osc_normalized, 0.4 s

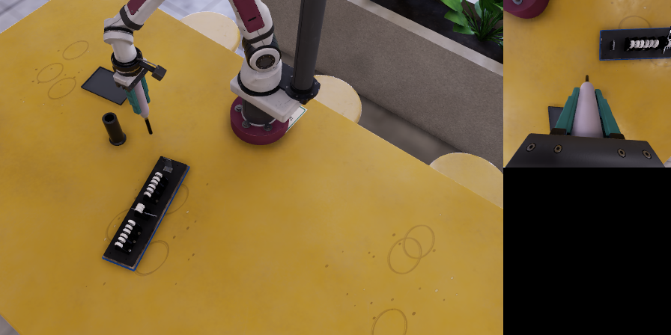R 242 -199 922, -1 -1 -100, 99 17 -1, 29. Camera 673 495 1875, -41 -32 -85, -62 79 0

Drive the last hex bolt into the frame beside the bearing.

[0.274, 0.308, 0.271, 0.012, -0.004, 0.287, 1.00]
